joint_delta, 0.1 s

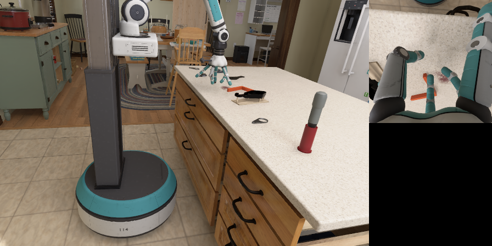R joints -12 38 116 0 27 -34, 512 97 823, 0 0 -100, 70 72 0, 54, tips 0 -35 147, 111 -36 130, 20 28 146, -21 28 147, -111 -36 130. Torso joints 695. Base. Camera 133 -1279 1184, 14 90 -41, 99 -12 6

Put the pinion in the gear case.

R500500500498501502501t500500500i502499498m500500500r499500500l498499498 B522541533
